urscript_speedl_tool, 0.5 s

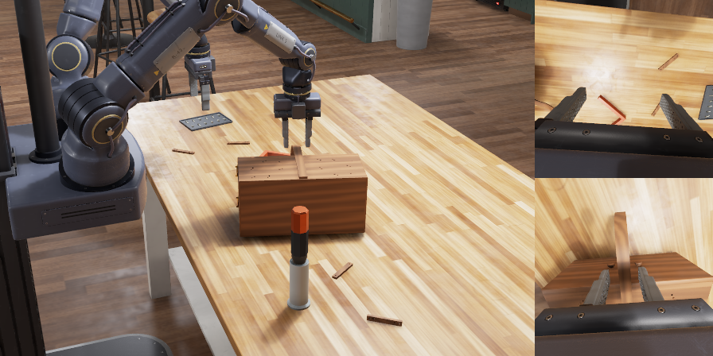R 67 736 1721, 1 100 0, 100 0 6, 42. L -189 700 1939, 1 100 0, -34 0 94, 110. Base. Camera 1673, 0 44 90, 100 1 0

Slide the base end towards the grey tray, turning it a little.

speedl(in_tool([0.000, 0.000, 0.037, 0.00, 0.00, 0.00]), a=5) # right
rq_move(157) # right
speedl(in_tool([0.000, 0.000, 0.000, 0.00, 0.00, 0.00]), a=5) # left
rq_move(0) # left
set_base([0.000, 0.000, 0.000])
